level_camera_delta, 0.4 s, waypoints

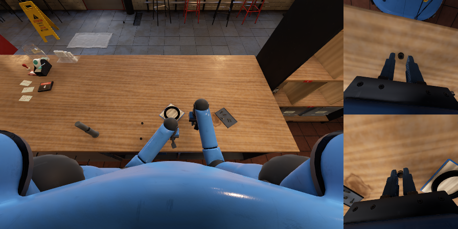R 155 775 343, 0 100 -1, -100 0 0, 15. L -4 811 252, 0 100 0, -100 0 0, 28. Base. Head 0 62. Camera 846, 0 88 47, 100 0 0

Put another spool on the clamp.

R435499576501500500495 L500500500500500500500 B500500500 E500500
